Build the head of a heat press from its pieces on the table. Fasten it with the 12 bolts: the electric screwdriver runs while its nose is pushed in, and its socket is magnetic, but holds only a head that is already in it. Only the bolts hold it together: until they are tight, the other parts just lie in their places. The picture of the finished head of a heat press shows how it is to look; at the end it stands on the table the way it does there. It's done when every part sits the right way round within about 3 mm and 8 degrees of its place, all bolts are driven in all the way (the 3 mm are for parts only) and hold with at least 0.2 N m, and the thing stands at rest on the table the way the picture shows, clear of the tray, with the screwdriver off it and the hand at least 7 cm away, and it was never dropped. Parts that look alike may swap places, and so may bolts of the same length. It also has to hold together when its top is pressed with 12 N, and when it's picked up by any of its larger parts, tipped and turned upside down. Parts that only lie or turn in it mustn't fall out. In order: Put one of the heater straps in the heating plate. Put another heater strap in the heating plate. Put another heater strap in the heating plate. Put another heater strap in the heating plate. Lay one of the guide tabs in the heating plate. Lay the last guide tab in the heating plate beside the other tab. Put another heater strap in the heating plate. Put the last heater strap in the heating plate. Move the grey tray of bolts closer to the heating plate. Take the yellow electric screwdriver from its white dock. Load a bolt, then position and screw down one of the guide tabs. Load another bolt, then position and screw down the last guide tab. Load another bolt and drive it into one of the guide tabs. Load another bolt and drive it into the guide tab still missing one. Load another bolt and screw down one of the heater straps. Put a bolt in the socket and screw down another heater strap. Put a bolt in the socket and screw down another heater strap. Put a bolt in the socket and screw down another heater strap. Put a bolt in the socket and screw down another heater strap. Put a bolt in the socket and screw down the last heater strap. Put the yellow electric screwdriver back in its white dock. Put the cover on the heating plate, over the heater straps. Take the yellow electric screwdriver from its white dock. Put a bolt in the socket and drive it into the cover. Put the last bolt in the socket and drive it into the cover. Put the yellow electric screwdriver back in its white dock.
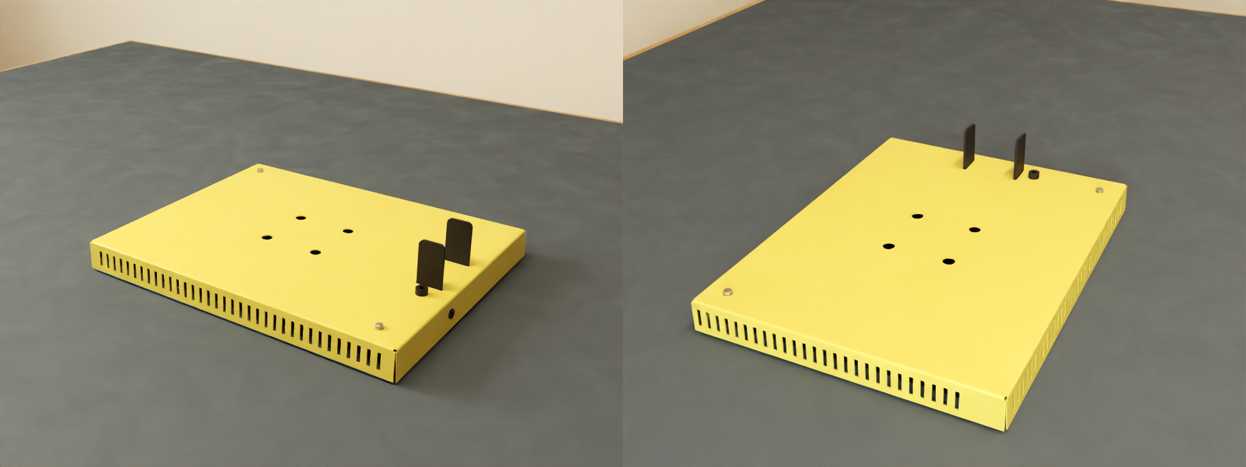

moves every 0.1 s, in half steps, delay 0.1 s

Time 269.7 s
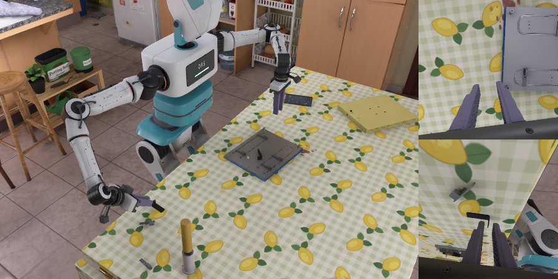C537 R436780517547570554425501566017e379688536 L577761644500600500443500418034e574694720

hold
hold
R500500500
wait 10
R502502501
R505508502
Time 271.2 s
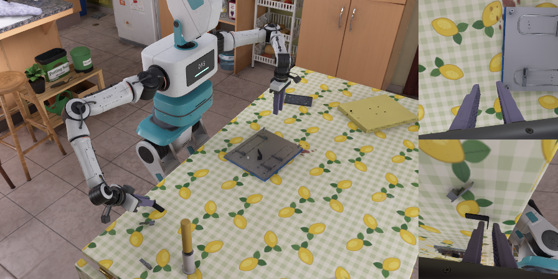C537 R437781517547570554425501566017e379688536 L577761644500600500443500418034e574694720

R508514506
R512516508
R511516509
R508512508
